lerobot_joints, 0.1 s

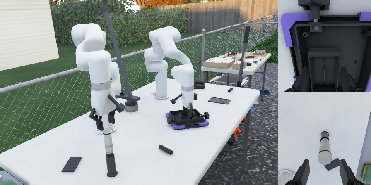R joints -35 -8 -6 120 -1 68 -41, 382 -618 260, 0 0 -100, 0 -100 0, 60. L joints 67 22 -29 120 16 42 -107, 449 10 73, -1 0 -100, -70 71 0, 62. Camera 1039 -1213 677, -59 74 -32, 80 60 -7
{"right_j1.pos": -35.1, "right_j2.pos": -8.1, "right_j3.pos": -6.4, "right_j4.pos": 120.3, "right_j5.pos": -0.8, "right_j6.pos": 67.8, "right_j7.pos": -41.1, "right_grip.pos": 67, "left_j1.pos": 67.5, "left_j2.pos": 21.8, "left_j3.pos": -29.2, "left_j4.pos": 119.6, "left_j5.pos": 16.0, "left_j6.pos": 42.4, "left_j7.pos": -107.1, "left_grip.pos": 70}

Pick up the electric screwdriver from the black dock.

{"right_j1.pos": -35.1, "right_j2.pos": -8.1, "right_j3.pos": -6.4, "right_j4.pos": 120.3, "right_j5.pos": -0.8, "right_j6.pos": 67.8, "right_j7.pos": -41.1, "right_grip.pos": 67, "left_j1.pos": 67.8, "left_j2.pos": 20.3, "left_j3.pos": -29.7, "left_j4.pos": 119.3, "left_j5.pos": 14.8, "left_j6.pos": 43.9, "left_j7.pos": -106.3, "left_grip.pos": 70}
